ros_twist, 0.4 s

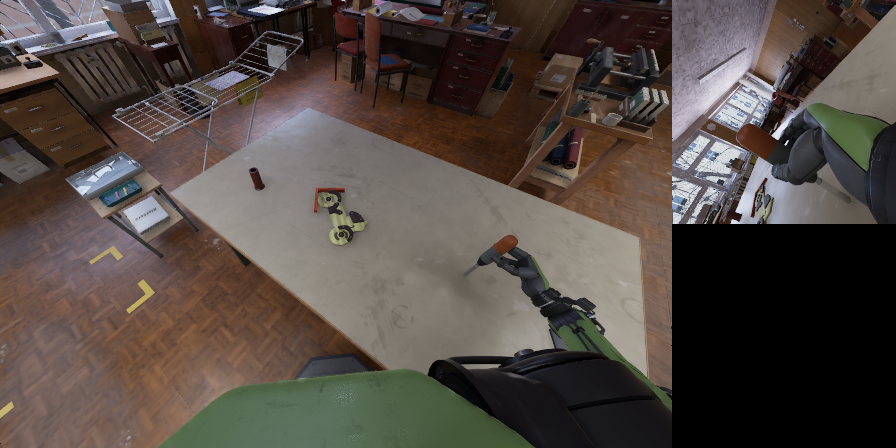R 396 -499 927, 58 81 6, 82 -57 -9, 28, tips 15 25 124, 23 68 125, 6 68 125, -10 44 55. Base. Head -5 54. Camera 123 -7 1503, 59 -5 -81, -9 -100 0

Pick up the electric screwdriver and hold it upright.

twist: {linear: {x: 0.004, y: 0.001, z: -0.007}, angular: {x: -0.02, y: 0.04, z: -0.02}}
gripper: {position: 0.013}
thumb: {thumb_x: 0.000, thumb_y: 0.000, thumb_z: 0.000}
index: {index_x: 0.000, index_y: 0.000, index_z: 0.000}
middle: {middle_x: 0.000, middle_y: 0.000, middle_z: 0.000}
ring: {ring_x: 0.000, ring_y: 0.000, ring_z: 0.000}
cmd_vel: {linear: {x: 0.000, y: 0.000}, angular: {z: 0.000}}
head: {pan: 0.00, tilt: 0.00}
